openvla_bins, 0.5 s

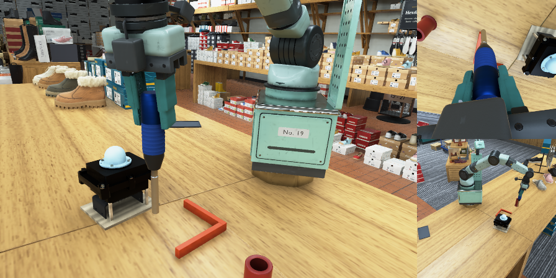R -78 -33 423, 3 87 49, -93 -15 33, 34. Camera 389, 4 -95 -32

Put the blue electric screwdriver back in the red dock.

205 141 88 128 157 139 65
